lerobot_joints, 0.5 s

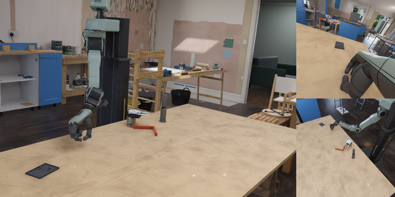R joints -49 37 73 -24 -74 63, 621 538 37, 9 33 -94, 99 -14 4, 0, tips 22 43 129, 25 70 131, 8 52 90, -13 48 80. Torso joints 505. Base. Camera 1608 1703 615, -77 -60 -22, -63 78 7
{"j1.pos": -49.3, "j2.pos": 37.2, "j3.pos": 73.1, "j4.pos": -23.8, "j5.pos": -73.9, "j6.pos": 62.7, "grip.pos": 0, "thumb_x.pos": 22.5, "thumb_y.pos": 43.2, "thumb_z.pos": 128.6, "index_x.pos": 24.5, "index_y.pos": 69.9, "index_z.pos": 130.5, "middle_x.pos": 7.9, "middle_y.pos": 52.2, "middle_z.pos": 89.5, "ring_x.pos": -13.3, "ring_y.pos": 48.2, "ring_z.pos": 79.5, "t1.pos": 504.8, "forward.pos": 0.0, "left.pos": 0.0, "turn_left.pos": 0.0}

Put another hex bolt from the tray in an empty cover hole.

{"j1.pos": -49.3, "j2.pos": 37.3, "j3.pos": 73.0, "j4.pos": -23.8, "j5.pos": -73.8, "j6.pos": 62.8, "grip.pos": 0, "thumb_x.pos": 22.4, "thumb_y.pos": 43.2, "thumb_z.pos": 128.6, "index_x.pos": 24.5, "index_y.pos": 70.0, "index_z.pos": 130.6, "middle_x.pos": 7.8, "middle_y.pos": 52.2, "middle_z.pos": 89.0, "ring_x.pos": -13.3, "ring_y.pos": 48.3, "ring_z.pos": 79.9, "t1.pos": 504.8, "forward.pos": 133.6, "left.pos": 0.1, "turn_left.pos": 0.1}
